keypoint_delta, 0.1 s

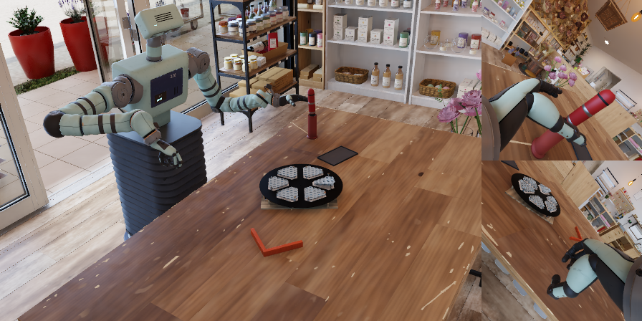R -307 856 1535, 1 100 0, 88 0 -48, 18, tips 14 18 91, 14 60 92, 5 36 62. L 219 854 2064, 55 0 -83, -83 -6 -55, 81, tips 13 10 103, 18 -87 105, 3 -89 105. Base. Camera 1007, -3 48 88, 100 7 0

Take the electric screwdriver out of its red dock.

R500500500496501502504501497t500500500i500500500m500500500 L499505500505500503497500498t501499500i500499500m500500500 B500500500
